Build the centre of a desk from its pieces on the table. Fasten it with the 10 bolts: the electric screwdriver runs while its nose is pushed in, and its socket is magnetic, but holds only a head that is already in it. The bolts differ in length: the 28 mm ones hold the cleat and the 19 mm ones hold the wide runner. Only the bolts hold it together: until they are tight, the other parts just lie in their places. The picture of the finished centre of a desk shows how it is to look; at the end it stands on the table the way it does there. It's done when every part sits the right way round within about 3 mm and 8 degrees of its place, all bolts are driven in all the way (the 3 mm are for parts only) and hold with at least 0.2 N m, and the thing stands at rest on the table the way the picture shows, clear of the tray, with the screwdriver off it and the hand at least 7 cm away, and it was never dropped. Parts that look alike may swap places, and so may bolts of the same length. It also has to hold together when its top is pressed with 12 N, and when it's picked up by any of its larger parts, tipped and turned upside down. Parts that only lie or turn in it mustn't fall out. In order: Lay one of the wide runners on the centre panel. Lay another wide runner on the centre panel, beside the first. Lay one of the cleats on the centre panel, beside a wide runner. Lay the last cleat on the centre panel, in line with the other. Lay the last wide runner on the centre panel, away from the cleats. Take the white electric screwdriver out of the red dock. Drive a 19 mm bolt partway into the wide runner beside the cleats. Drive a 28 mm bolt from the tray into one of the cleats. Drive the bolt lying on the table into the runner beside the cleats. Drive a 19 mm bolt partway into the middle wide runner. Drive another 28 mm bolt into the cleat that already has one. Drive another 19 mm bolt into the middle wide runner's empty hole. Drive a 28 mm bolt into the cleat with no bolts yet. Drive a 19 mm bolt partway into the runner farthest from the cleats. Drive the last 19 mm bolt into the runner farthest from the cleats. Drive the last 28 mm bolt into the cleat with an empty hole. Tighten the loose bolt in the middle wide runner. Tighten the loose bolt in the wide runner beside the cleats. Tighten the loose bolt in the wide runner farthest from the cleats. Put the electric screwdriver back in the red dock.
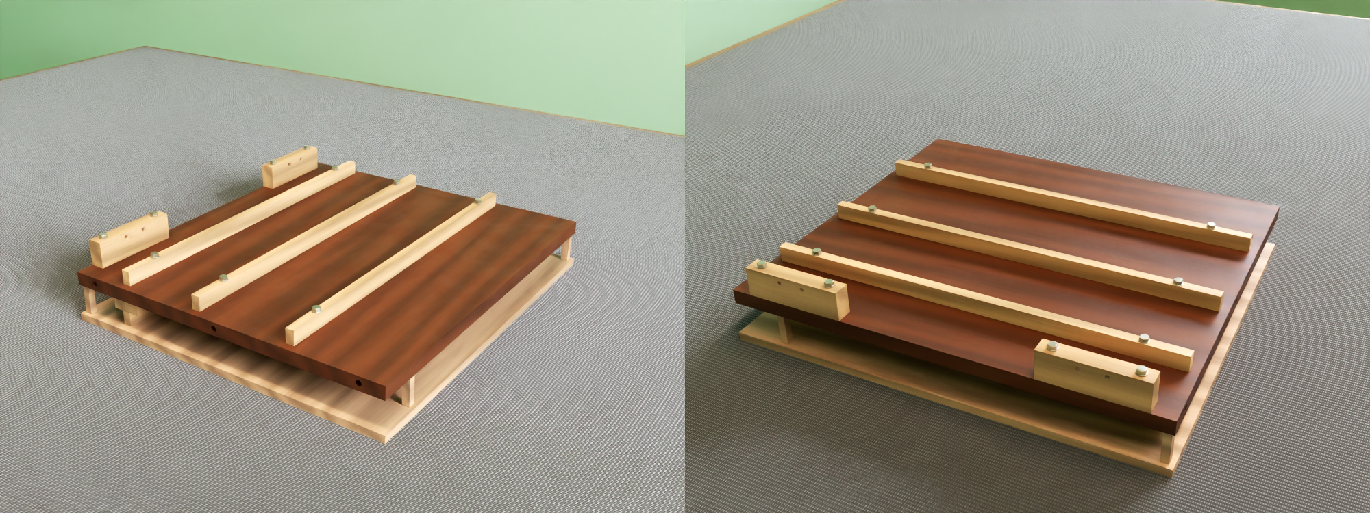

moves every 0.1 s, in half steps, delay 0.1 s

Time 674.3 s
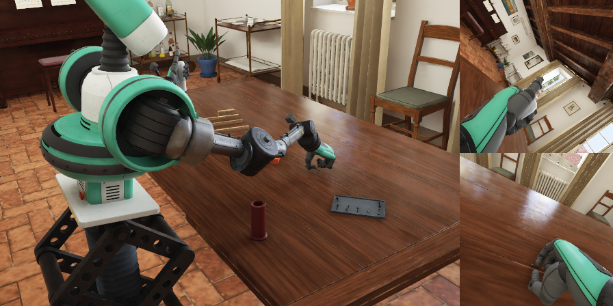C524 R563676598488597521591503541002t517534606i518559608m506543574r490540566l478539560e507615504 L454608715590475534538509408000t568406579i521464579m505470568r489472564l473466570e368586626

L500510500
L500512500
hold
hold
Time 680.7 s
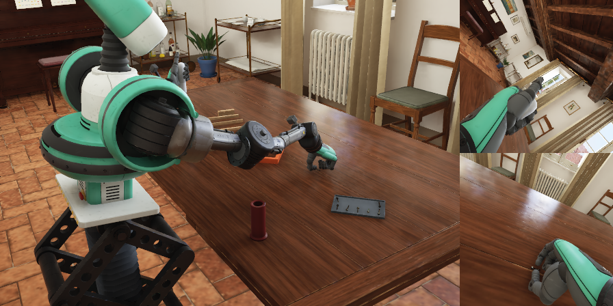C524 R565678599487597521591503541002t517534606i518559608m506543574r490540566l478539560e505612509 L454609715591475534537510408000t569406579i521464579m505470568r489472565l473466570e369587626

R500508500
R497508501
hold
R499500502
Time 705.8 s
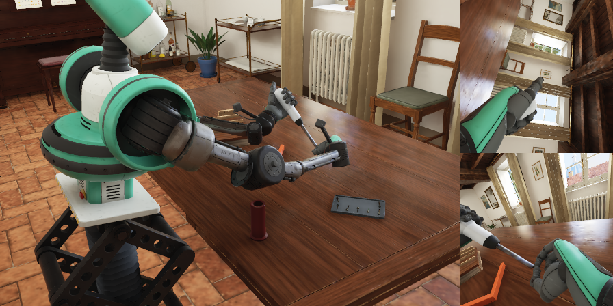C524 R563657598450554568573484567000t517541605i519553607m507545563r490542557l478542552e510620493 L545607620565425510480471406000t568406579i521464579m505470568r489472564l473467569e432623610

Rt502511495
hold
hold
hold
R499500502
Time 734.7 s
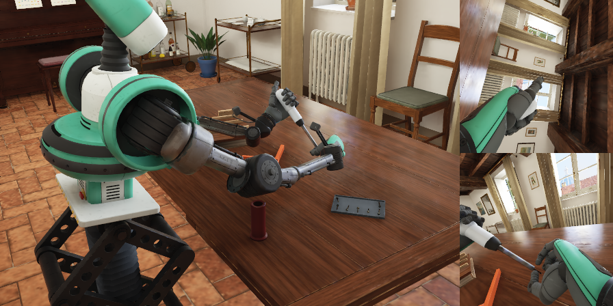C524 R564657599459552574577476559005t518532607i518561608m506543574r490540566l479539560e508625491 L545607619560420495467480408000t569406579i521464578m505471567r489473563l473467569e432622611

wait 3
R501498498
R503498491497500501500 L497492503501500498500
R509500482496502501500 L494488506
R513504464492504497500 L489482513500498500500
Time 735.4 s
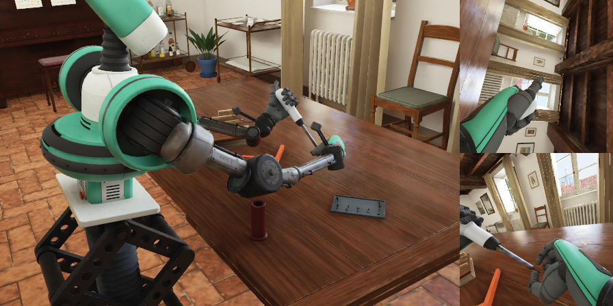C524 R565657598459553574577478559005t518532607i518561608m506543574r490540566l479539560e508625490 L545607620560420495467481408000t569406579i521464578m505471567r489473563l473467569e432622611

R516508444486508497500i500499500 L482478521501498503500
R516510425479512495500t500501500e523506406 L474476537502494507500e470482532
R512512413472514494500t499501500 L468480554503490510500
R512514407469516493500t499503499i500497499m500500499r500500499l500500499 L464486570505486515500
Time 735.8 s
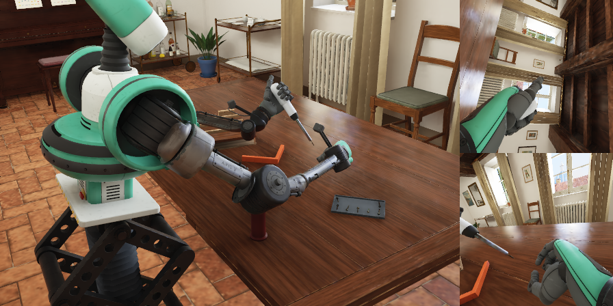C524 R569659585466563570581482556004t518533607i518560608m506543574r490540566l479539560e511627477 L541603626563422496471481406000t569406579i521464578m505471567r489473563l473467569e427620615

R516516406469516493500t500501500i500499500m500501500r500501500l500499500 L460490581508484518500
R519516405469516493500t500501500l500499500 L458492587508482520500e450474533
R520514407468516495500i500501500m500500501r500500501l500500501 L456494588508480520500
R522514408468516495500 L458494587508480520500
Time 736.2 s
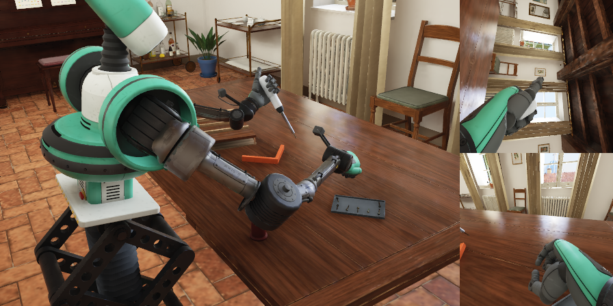C524 R573663565477579557586489549002t518534607i518559608m506544574r490541566l479538560e515623457 L533602644573431501485483403000t569406579i521464578m505471567r489473563l473467569e417615622

R524512409469518493500 L461492590506480519500e461472520
R522514408467518492500 L463492591506482519500
R519516411469516493500 L463492591508482520500
R516522421470514494500 L465494592507480522500
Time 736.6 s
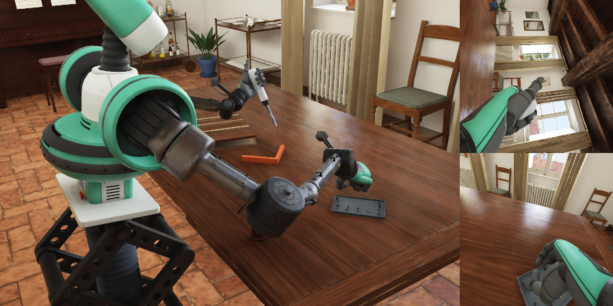C524 R578667545488591539592495540002t517535606i518560608m506543575r490540567l479539560e515620446 L525601663581442508500487401000t569406579i521464578m505471567r489473563l473467569e409610626

R513526433474512495500 L467490592507480522500e481474512
R509526452482510498500 L465488592507480522500
R504524470490506499500 L461486590508480520500
R501520485 L463484591508480520500
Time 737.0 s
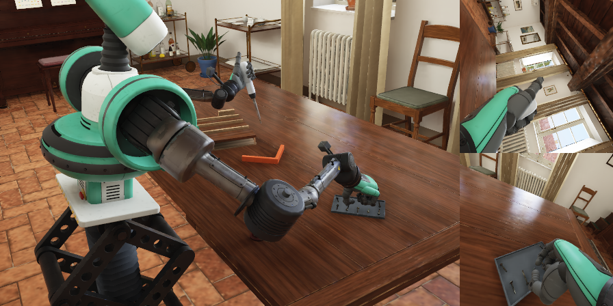C524 R581673532493597525595498532002t517535606i518560608m506543575r490540567l479539560e514618441 L518601683587454517516495401000t569406579i521464578m505471567r489473563l473467569e404605629

R500514494498500499500 L463484591507480522500
R500506500 L464492589505480521500e498480506
L462498588505482521500
L466504577506484519500
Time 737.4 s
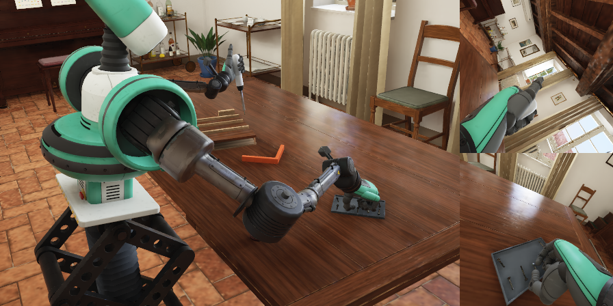C524 R581675531494597524595498532002t517535606i518560608m506543575r490540567l479539560e514619441 L510599703590466527530503405000t569406579i521464578m505471567r489473563l473467569e403602630

L473508563505486517500
L485514543502488511500
L491516526502492507500
L496516511
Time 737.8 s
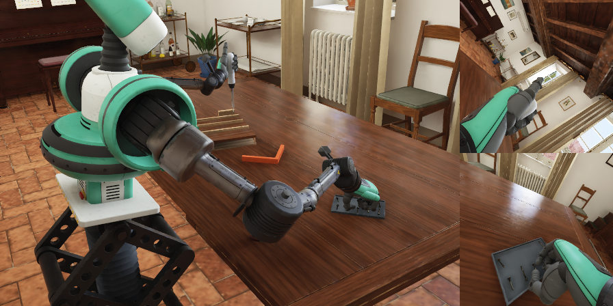C524 R581675531494597524595498532002t517535606i518560608m506543575r490540567l479539560e514619441 L505602715590473534537510408000t568406579i521464578m505471567r489473563l473467569e405601630

L499510504
L501504498
hold
hold
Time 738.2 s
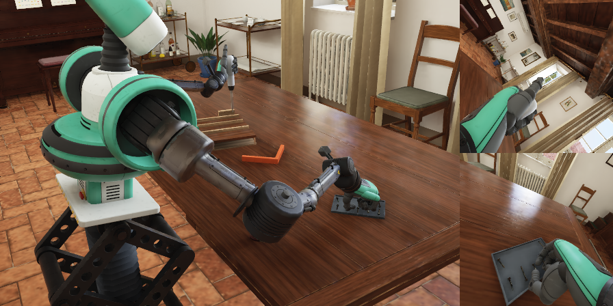C524 R581675531494597524595498532002t517535606i518560608m506543575r490540567l479539560e514619441 L505604716590474534538510408000t568406579i521464578m505471567r489473563l473467569e407602629

hold
hold
hold
hold
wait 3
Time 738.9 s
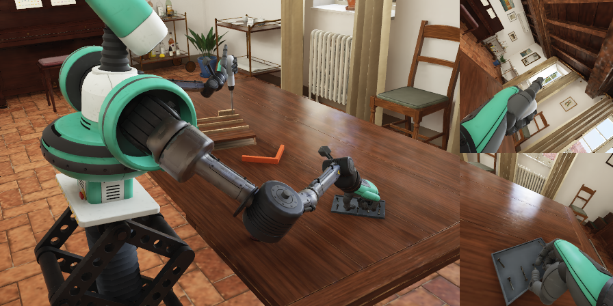C524 R581675531494597524595498532002t517535606i518560608m506543575r490540567l479539560e514619441 L505604716590474535538510408000t568406579i521464578m505471567r489473563l473467569e407602629

hold
hold
hold
hold
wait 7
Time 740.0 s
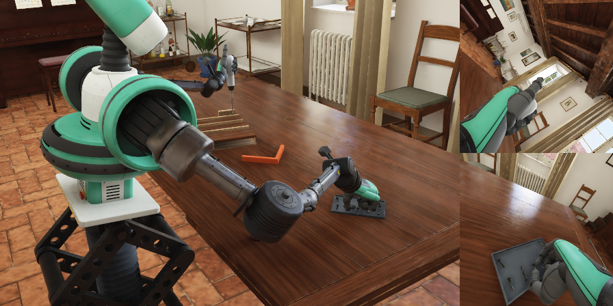C524 R581675531494597524595498532002t517535606i518560608m506543575r490540567l479539560e514619441 L505604716590474535538510408000t568406579i521464578m505471567r489473563l473467569e407602629

hold
hold
hold
hold
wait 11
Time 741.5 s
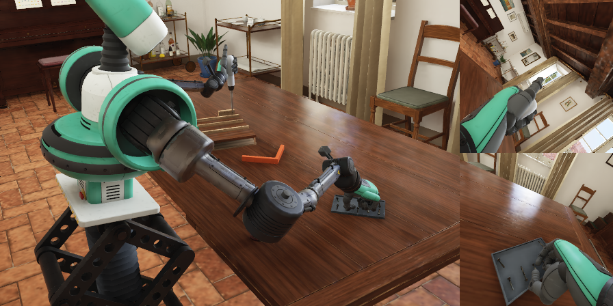C524 R581675531494597524595498532002t517535606i518560608m506543575r490540567l479539560e514619441 L505604716590474535538510408000t568406579i521464578m505471567r489473563l473467569e407602629

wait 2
L498498499
L496502499
L496504499
hold
L498500499
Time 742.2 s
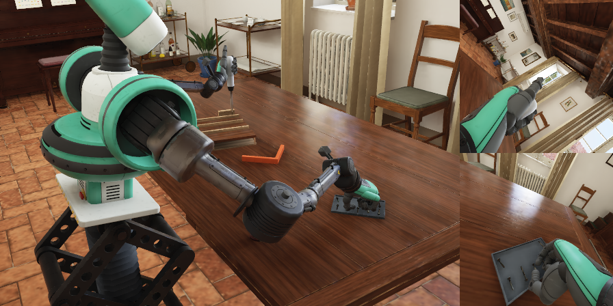C524 R581675531494597524595498532002t517535606i518560608m506543575r490540567l479539560e514619441 L504605716590474535538510408000t568406579i521464578m505471567r489473563l473467569e406603629

hold
hold
L501498498
hold
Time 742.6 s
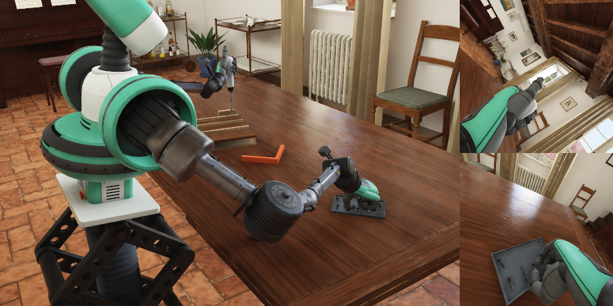C524 R581675531494597524595498532002t517535606i518560608m506543575r490540567l479539560e514619441 L504605716590474535538510408000t568406579i521464578m505471567r489473563l473467569e406603629

hold
hold
hold
hold
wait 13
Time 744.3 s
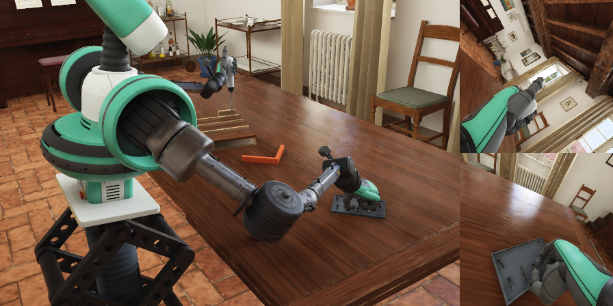C524 R581675531494597524595498532002t517535606i518560608m506543575r490540567l479539560e514619441 L504605716590474535538510408000t568406579i521464578m505471567r489473563l473467569e407603629

hold
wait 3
L500500500
L499504502
L499506502
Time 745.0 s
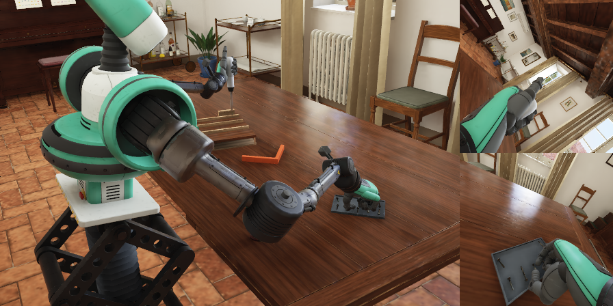C524 R581675531494597524595498532002t517535606i518560608m506543575r490540567l479539560e514619441 L504606716590474535538510408000t568406579i521464578m505471567r489473563l473467569e407603629

L500504500499500502500
L500504500
L498504499
L497504503
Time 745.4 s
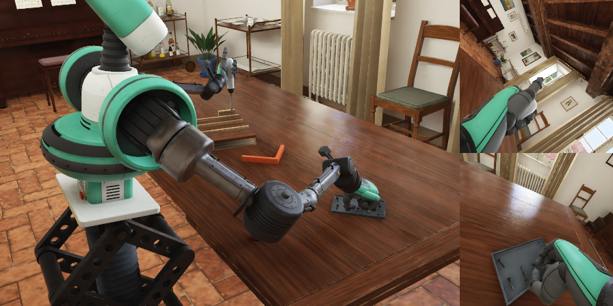C524 R581675531494597524595498532002t517535606i518560608m506543575r490540567l479539560e514619441 L504607717590474535538510408000t568406579i521464578m505471567r489473563l473467569e407603629

L498500506
L498500506
hold
L500502500
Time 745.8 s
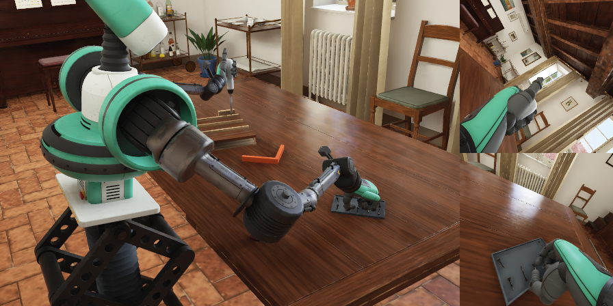C524 R581675531494597524595498532002t517535606i518560608m506543575r490540567l479539560e514619441 L504608718590474535538510408000t568406579i521464578m505471567r489473563l473467569e408604629

hold
L501500498
L501500498
hold
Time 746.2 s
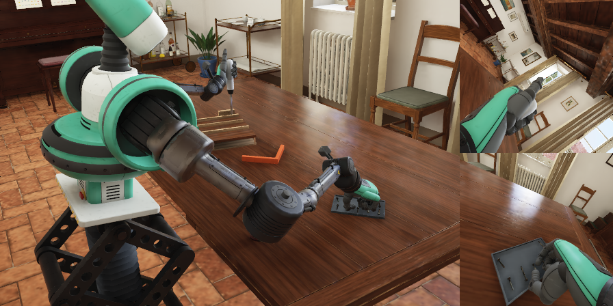C524 R581675531494597524595498532002t517535606i518560608m506543575r490540567l479539560e514619441 L504609718590474535538510408000t568406579i521464578m505471567r489473563l473467569e408604629

hold
hold
hold
hold
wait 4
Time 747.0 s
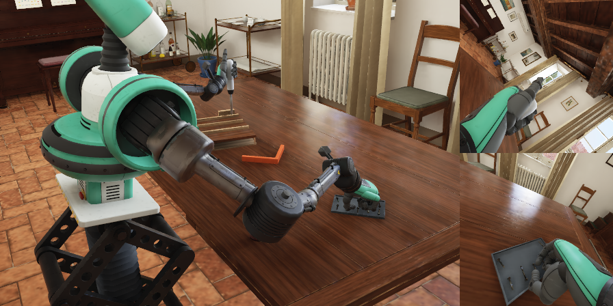C524 R581675531494597524595498532002t517535606i518560608m506543575r490540567l479539560e514619441 L504609717590474535538510408000t568406579i521464578m505471567r489473563l473467569e409604629

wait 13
L498498499
L498494499
L501492498
hold
L501494496
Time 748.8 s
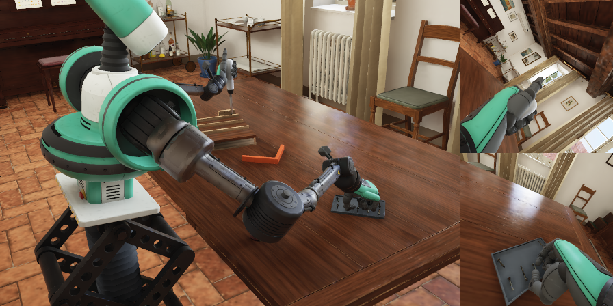C524 R581675531494597524595498532002t517535606i518560608m506543575r490540567l479539560e514619441 L504608717590474535538510408000t568406579i521464578m505471567r489473563l473467569e408604629

hold
hold
L498500499
hold
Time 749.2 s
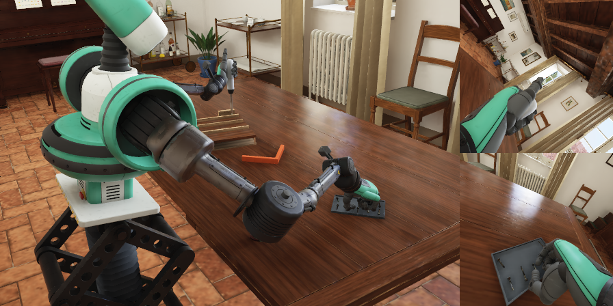C524 R581675531494597524595498532002t517535606i518560608m506543575r490540567l479539560e514619441 L504608717590474535538510408000t568406579i521464578m505471567r489473563l473467569e408604629

L501500498
hold
hold
L500498500
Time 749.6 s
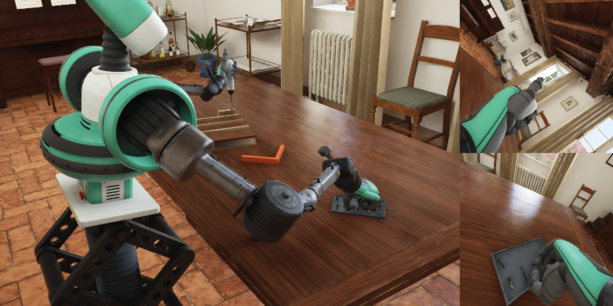C524 R581675531494597524595498532002t517535606i518560608m506543575r490540567l479539560e514619441 L504609717590474535538510408000t568406579i521464578m505471567r489473563l473467569e408604629

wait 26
L498494499
L498492499
hold
L500496500
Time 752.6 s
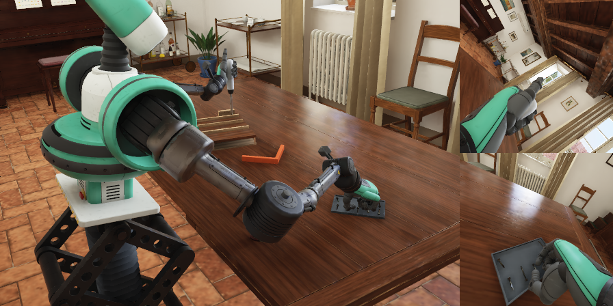C524 R581675531494597524595498532002t517535606i518560608m506543575r490540567l479539560e514619441 L504608717590474535538510408000t568406579i521464578m505471567r489473563l473467569e408604629

hold
L500500500
hold
L498500499
L500500500
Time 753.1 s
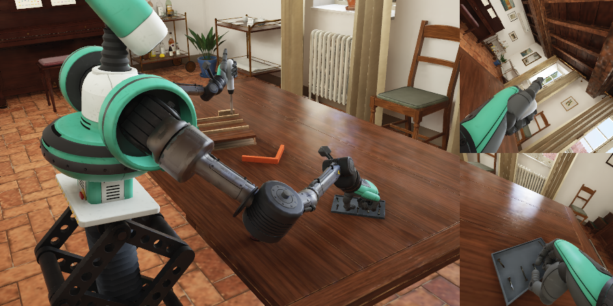C524 R581675531494597524595498532002t517535606i518560608m506543575r490540567l479539560e514619441 L504609717590474535538510408000t568406579i521464578m505471567r489473563l473467569e408604629

L500500500
hold
hold
hold
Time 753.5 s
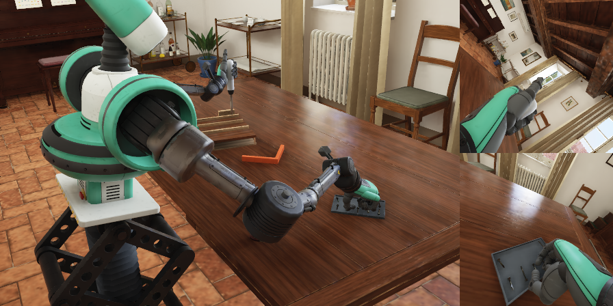C524 R581675531494597524595498532002t517535606i518560608m506543575r490540567l479539560e514619441 L504609717590474535538510408000t568406579i521464578m505471567r489473563l473467569e409604629

hold
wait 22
L500504500
L500510500
L501514498
